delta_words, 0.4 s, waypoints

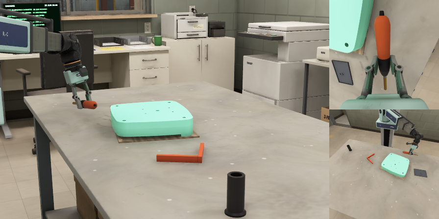R -304 390 1743, 24 97 -3, -82 19 -54, 29. Base. Camera 473, 0 23 97, 100 1 0

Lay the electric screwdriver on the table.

R left 29 down 41 away 32 tipaway 3 cw 9 tipleft 14 close 10
